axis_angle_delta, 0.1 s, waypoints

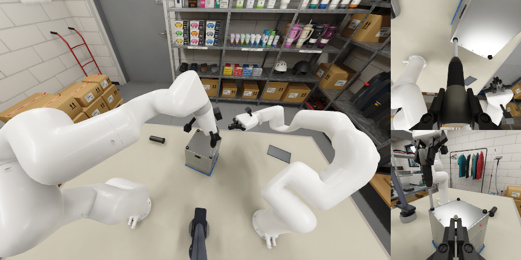R 479 -148 1026, -50 87 -3, 87 50 0, 2. L 304 -34 1146, 6 -42 -91, 99 14 0, 34. Camera -81 9 1568, 68 8 -73, 11 -99 0

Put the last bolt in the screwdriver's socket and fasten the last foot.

right position: -1.5 2.5 -0.2; rotation: -0.85 0.22 -0.48 0.5; gripper: 0.2
left position: -0.1 0.0 0.2; rotation: -0.14 -0.77 -0.62 0.5; gripper: 2.0
